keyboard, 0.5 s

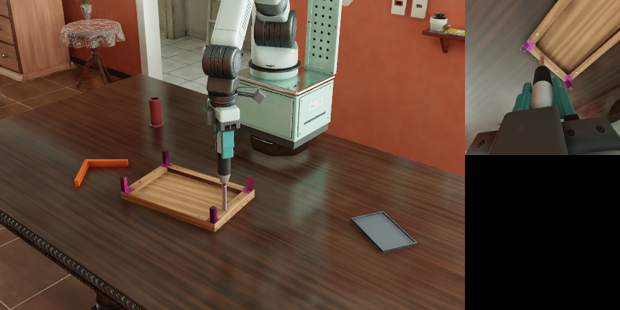R -23 614 1229, 1 100 1, -35 0 94, 32. Camera 815, 0 46 89, 100 0 0

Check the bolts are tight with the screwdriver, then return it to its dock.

> f3 x32
